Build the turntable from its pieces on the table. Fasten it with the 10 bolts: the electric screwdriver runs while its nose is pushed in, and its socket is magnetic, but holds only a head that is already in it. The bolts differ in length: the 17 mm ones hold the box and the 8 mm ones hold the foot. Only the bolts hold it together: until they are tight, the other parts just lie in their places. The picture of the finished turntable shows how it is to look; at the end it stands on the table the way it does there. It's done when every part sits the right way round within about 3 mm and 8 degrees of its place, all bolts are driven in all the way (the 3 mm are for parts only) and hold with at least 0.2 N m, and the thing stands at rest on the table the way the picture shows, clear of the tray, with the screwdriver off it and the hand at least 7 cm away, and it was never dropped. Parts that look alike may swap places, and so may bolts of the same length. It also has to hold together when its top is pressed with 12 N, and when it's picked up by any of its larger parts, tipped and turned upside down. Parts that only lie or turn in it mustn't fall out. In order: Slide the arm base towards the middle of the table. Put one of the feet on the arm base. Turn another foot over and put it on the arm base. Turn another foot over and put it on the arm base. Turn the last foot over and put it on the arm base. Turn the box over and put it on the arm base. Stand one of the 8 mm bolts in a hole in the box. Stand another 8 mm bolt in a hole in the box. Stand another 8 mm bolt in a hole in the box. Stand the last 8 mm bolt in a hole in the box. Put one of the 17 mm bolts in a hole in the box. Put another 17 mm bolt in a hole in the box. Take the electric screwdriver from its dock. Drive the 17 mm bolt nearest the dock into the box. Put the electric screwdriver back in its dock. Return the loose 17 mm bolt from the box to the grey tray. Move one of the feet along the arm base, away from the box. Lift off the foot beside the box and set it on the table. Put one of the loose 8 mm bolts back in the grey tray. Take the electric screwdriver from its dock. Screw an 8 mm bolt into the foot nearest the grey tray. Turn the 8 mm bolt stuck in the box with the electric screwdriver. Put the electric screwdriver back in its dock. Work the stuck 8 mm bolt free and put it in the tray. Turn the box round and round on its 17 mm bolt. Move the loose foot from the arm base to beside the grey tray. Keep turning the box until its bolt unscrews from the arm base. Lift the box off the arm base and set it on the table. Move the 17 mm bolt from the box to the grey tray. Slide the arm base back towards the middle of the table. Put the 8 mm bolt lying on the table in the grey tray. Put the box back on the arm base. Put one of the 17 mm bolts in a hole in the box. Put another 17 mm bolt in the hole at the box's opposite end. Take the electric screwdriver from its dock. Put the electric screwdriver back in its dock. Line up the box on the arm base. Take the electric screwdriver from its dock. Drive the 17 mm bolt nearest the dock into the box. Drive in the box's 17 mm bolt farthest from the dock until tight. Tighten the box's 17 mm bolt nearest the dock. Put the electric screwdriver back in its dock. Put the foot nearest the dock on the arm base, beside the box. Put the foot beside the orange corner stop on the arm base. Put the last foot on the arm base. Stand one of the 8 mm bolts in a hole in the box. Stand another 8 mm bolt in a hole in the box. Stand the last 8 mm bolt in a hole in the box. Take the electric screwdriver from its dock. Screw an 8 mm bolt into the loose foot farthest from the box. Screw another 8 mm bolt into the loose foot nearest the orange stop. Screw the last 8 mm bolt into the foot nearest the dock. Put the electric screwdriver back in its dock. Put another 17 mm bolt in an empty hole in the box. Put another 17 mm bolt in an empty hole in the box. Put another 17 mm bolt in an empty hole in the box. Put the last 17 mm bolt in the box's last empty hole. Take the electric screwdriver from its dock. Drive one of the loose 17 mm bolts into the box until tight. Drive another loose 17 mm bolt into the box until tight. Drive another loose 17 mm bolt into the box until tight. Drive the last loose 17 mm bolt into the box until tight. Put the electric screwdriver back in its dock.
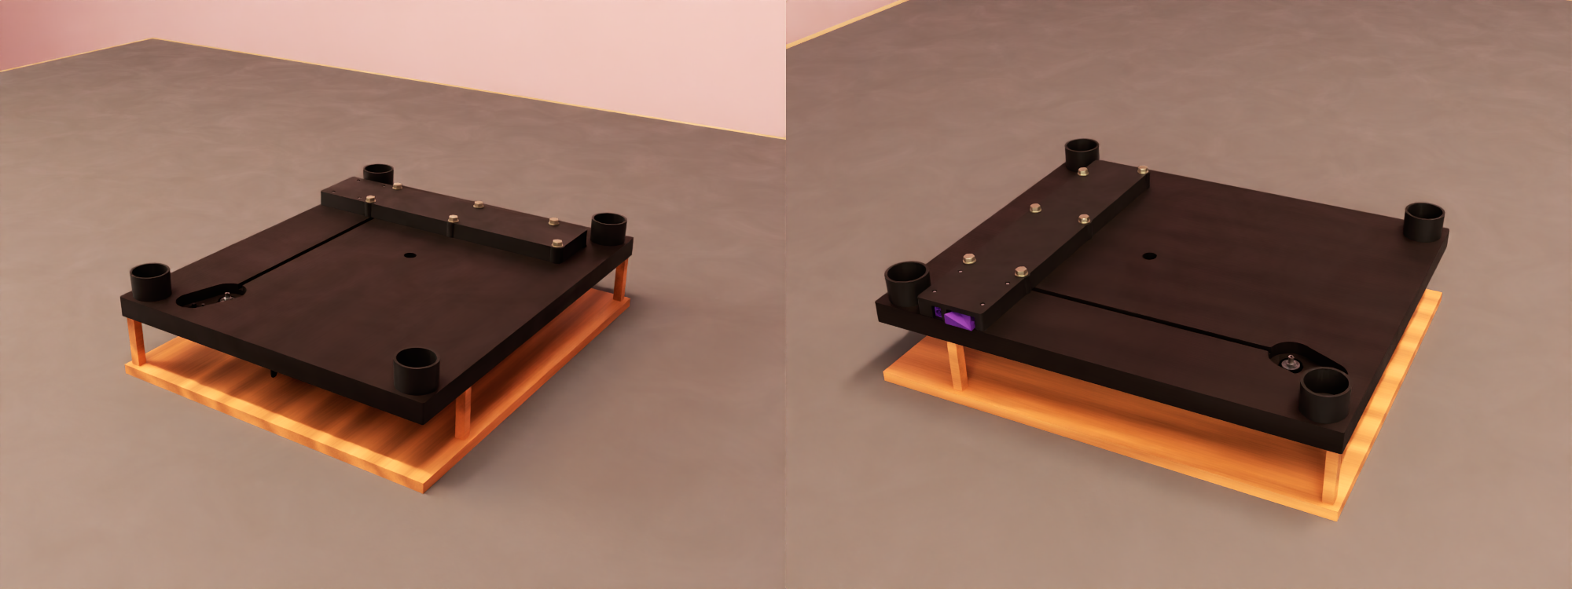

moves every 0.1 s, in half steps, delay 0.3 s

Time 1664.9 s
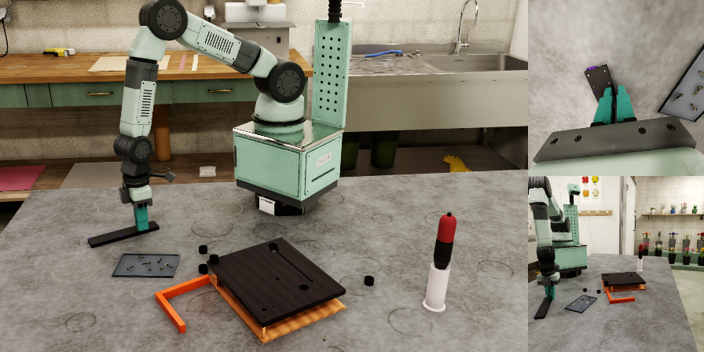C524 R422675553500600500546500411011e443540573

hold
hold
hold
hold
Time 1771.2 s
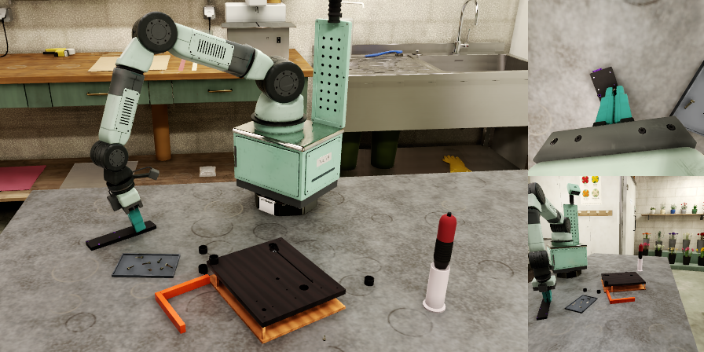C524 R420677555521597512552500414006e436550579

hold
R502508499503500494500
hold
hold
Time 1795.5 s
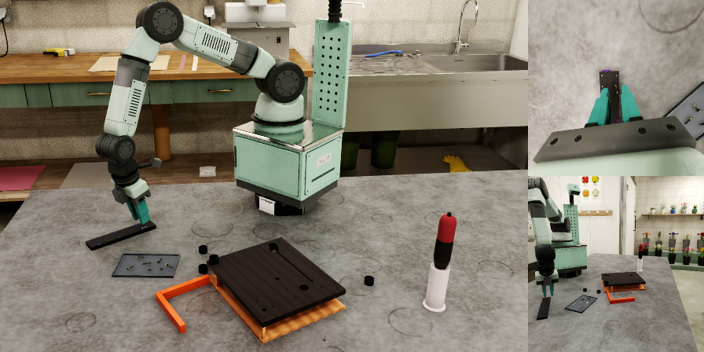C524 R422671557520594529580501440022e439547574

R500500500
hold
hold
hold
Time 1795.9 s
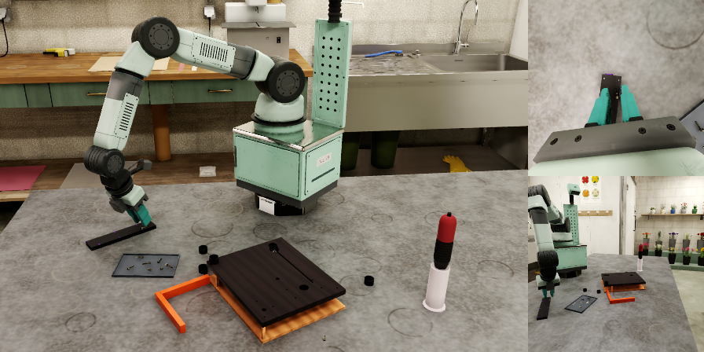C524 R422672557524590536583500445022e438552572

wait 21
R500502500500500500492
R500510500500502500500
R500516500
R501516502500502500500
R501514502
R500510500
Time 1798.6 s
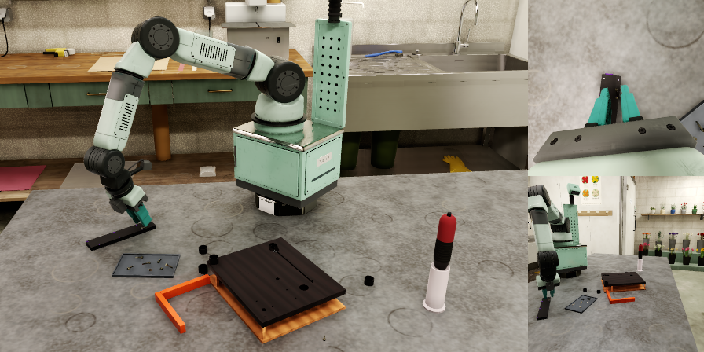C524 R422673557524590536583500444014e437553572

R499506498
hold
hold
R501500502500500500486
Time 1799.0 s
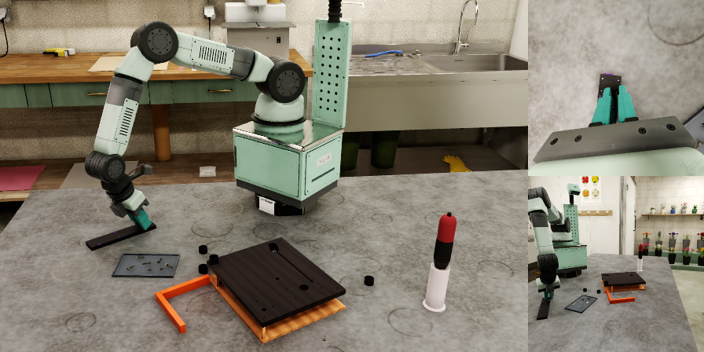C524 R422676557525590535583500444014e437555571

hold
R500500500
hold
hold
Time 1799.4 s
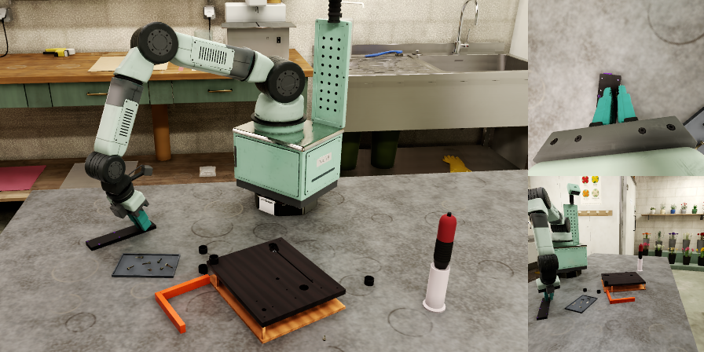C524 R422676557525590536583500444007e437555571

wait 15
R500492500
R502482499
R510476485
R521478468498502501500
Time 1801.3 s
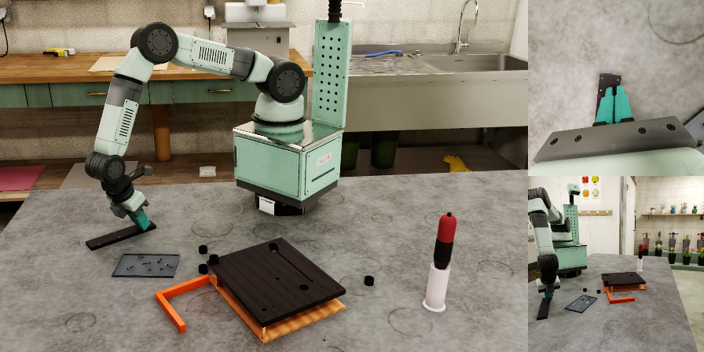C524 R422675557525590536583500444006e437554572

R539488443498506501500
R551498428498508501500e519502464
R558504419500508500500
R557506418500508500500
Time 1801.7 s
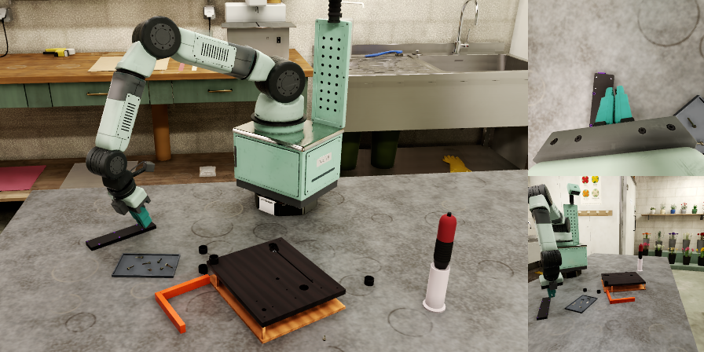C524 R427671551525591534581500442006e440551569

R558508415500510500500
R556510420499510498500
R551514428501508497500
R539518443
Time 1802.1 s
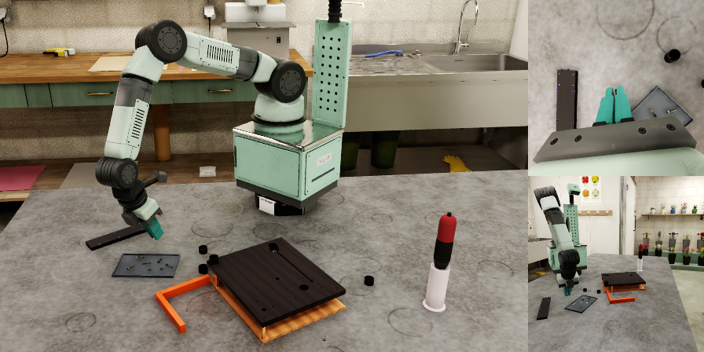C524 R438672534526591533578500437006e444554559

R523522467500502500500
R509524483
R502518495
R501508497500500500500
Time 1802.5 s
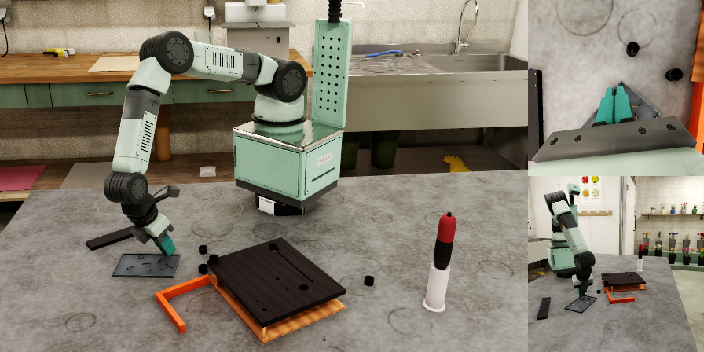C524 R447677522528590532575500434006e448559551

hold
R501504502
hold
hold
hold
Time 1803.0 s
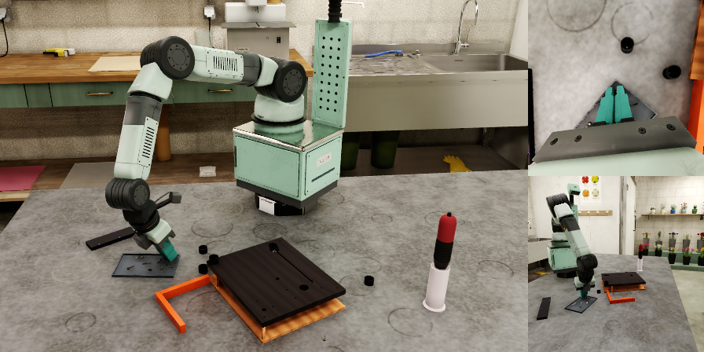C524 R447677521528590532575500434006e448561550

hold
R501504502500500500515
R501504502500500500506
hold
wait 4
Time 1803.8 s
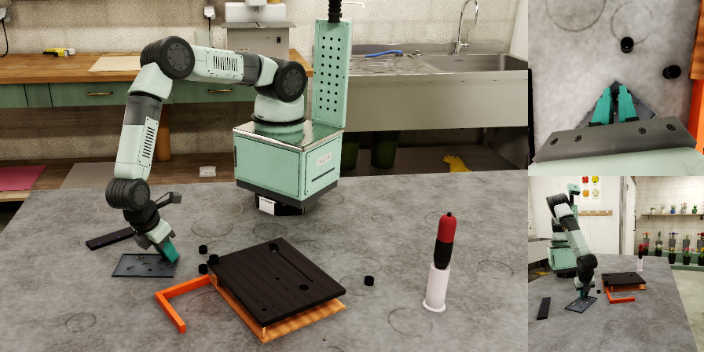C524 R447678521528590532575500434012e449561550

R499500503
R499496503500500500512
R499484503
R500472500
R499464498e498476513
R500464500
R499476503
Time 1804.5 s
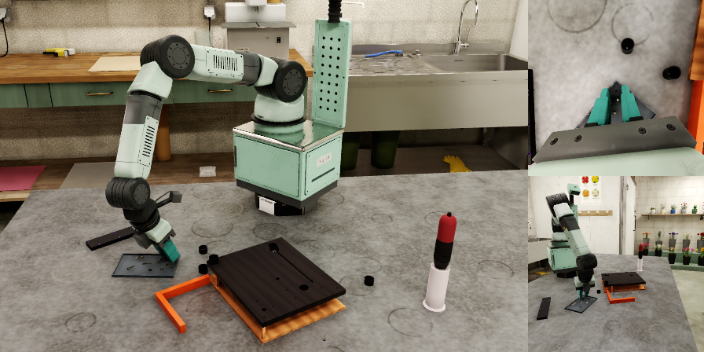C524 R447675522528590532575500434024e449558551

R500490500
hold
hold
hold
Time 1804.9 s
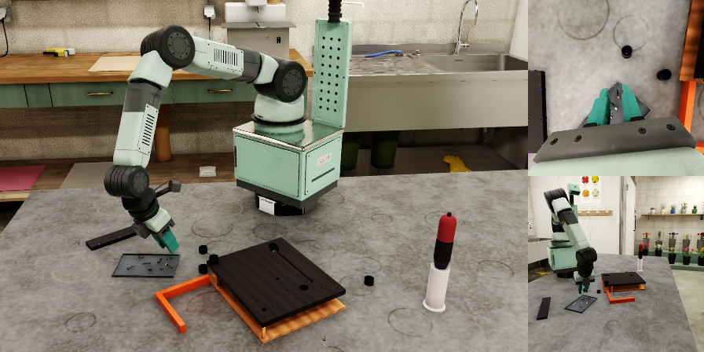C524 R447670522528590532575500434024e449555553

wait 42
R500498500
R500490500
R502480499
R508470489499500503500
R518464474498502505540
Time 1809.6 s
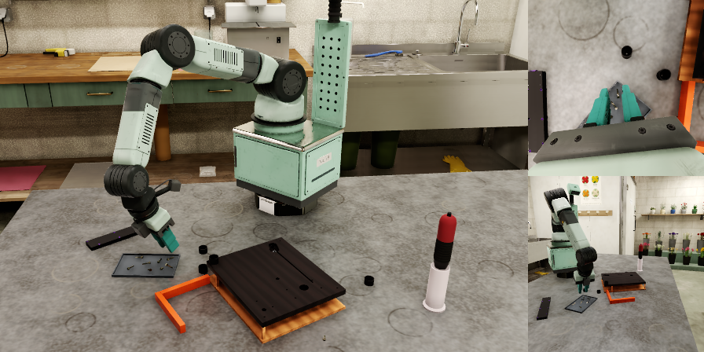C524 R447669521528590532575500434024e449554553

R534472451497506511540
R548482430494508515540
R558492419492510518539
R560494416489512522500
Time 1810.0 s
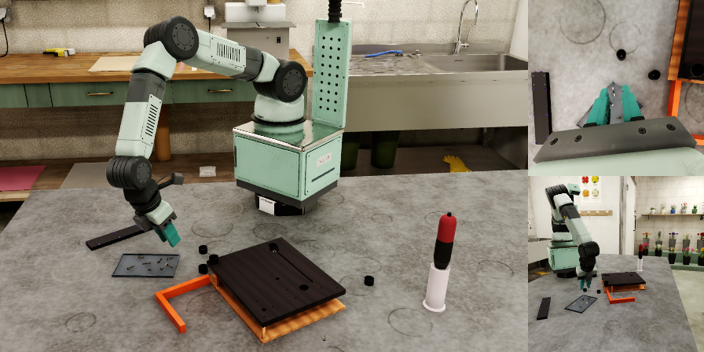C524 R450663516525592531574502433031e453549551

R561496417487514521500
R560496416484516520500
R560496416483516519500
R560496416482516517500
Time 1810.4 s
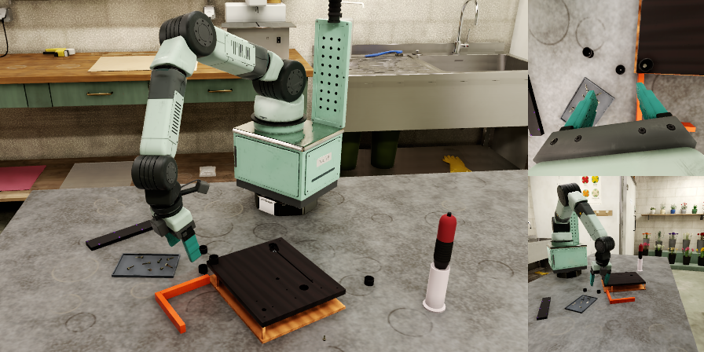C524 R462662499514596523567508426070e466546541

R560500416480514514500
R558506419481512511500e550510470
R552522429485510506500
R539534446489508504500
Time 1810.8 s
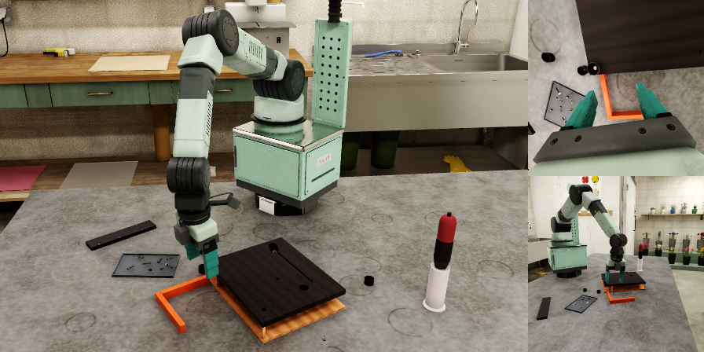C524 R476661480503600508557505418070e479545534

R522540469
R509536488
R500524500
hold
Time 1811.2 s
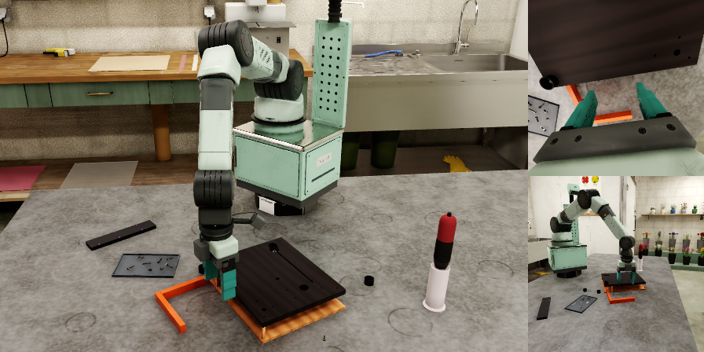C524 R483667471500600501553501415070e486551528

hold
R500500500
hold
hold
hold
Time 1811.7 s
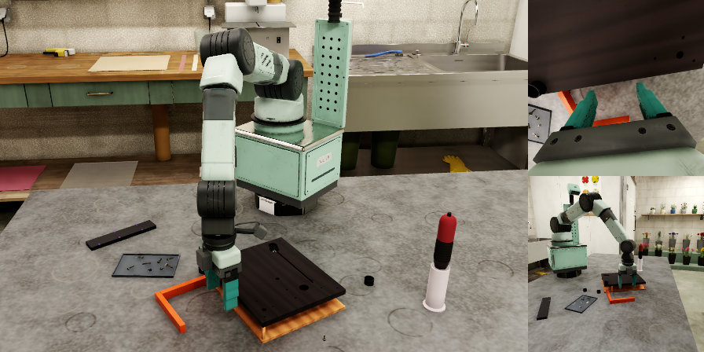C524 R483670471500600501553501415070e486553527

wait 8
R503500501
R510500506
R518500511
R521500513
R521500513
R524500514
R525500516
